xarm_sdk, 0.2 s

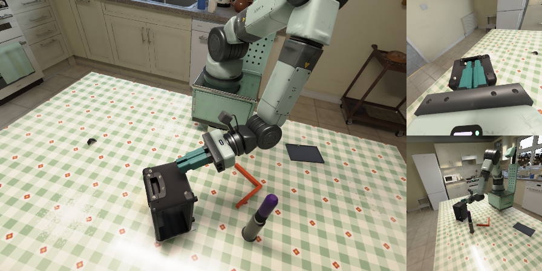R 475 -25 244, 58 -77 -27, -80 -60 0, 6. Camera 764 76 651, -70 -14 -70, -28 95 9
arm.set_servo_cartesian([474.7, -24.9, 243.7, 179.2, -74.2, -52.0])
arm.set_gripper_position(55)

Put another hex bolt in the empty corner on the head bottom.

arm.set_servo_cartesian([459.1, -41.6, 234.7, 179.2, -74.2, -52.0])
arm.set_gripper_position(2)
